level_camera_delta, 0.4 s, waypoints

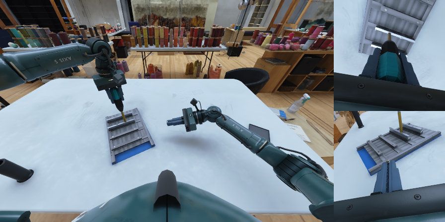R 12 408 367, -96 27 -1, -1 0 100, 2. L -229 303 420, -1 100 1, -84 0 -54, 34. Base. Head 0 42. Camera 495, 0 67 74, 100 0 0

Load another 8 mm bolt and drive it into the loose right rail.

R500500500500500500498 L500497500500498499467 B499500500
